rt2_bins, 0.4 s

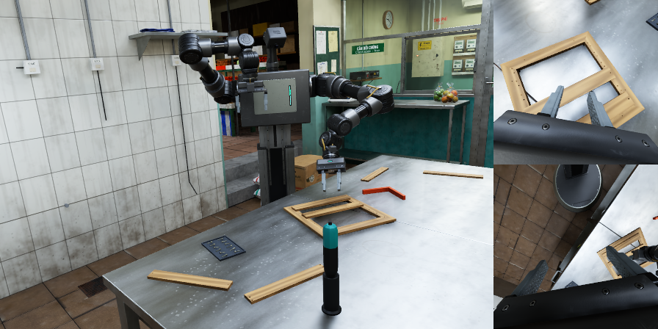R 368 -114 412, 0 0 -100, 0 100 0, 110. L 613 184 104, 62 -11 -78, -29 -95 -9, 45. Base. Camera 2019 -92 588, -97 -4 -25, -2 100 -7

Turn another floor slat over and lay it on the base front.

0 128 128 128 128 128 128 0 123 129 134 105 101 170 150 128 128 128
